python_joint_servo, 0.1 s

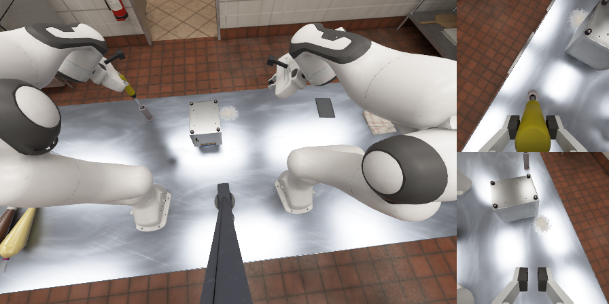R joints -3 -35 5 157 52 57 77, 429 -250 331, 16 63 -76, 97 -25 0, 12. L joints 0 -10 -11 138 34 48 -94, 553 406 302, 24 -40 -88, -86 -50 0, 32. Camera -102 -6 889, 39 -4 -92, -11 -99 0
right.servo_j([-0.044, -0.603, 0.091, 2.747, 0.915, 0.986, 1.340])
right.gripper.move(0.012)
left.servo_j([-0.006, -0.177, -0.198, 2.408, 0.590, 0.837, -1.633])
left.gripper.move(0.032)

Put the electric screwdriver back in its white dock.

left.servo_j([0.002, -0.153, -0.199, 2.425, 0.620, 0.803, -1.664])
left.gripper.move(0.000)
